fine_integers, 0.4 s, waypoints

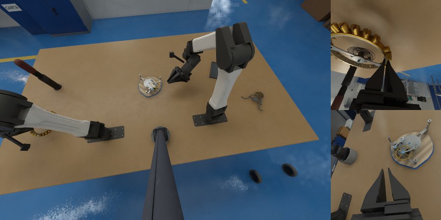R 294 -93 94, -36 70 -62, 93 28 -24, 13. L 134 668 50, 43 20 -88, -47 88 -3, 5. Camera -103 -9 621, 38 -6 -92, -15 -99 0
29403,-9277,9382,-14597,-17419,-4212,1280,13392,66791,4998,-6497,25710,1253,479

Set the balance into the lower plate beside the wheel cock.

29910,-7475,9497,-12322,-20569,-7124,1280,20691,61999,7717,-7033,24608,-80,0
